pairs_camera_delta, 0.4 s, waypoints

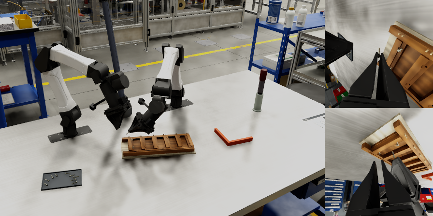R -195 80 1443, 40 89 20, 37 -36 86, 11. L -139 97 1470, -69 71 13, 67 56 48, 6. Camera 873, 2 -88 -48

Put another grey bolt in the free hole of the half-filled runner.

R: position x=-50 y=+55 z=-61 rotation rx=+4.3 ry=+5.6 rz=+8.1 grip=+1 | L: position x=+30 y=+26 z=-26 rotation rx=-7.0 ry=+18.6 rz=-20.0 grip=-3
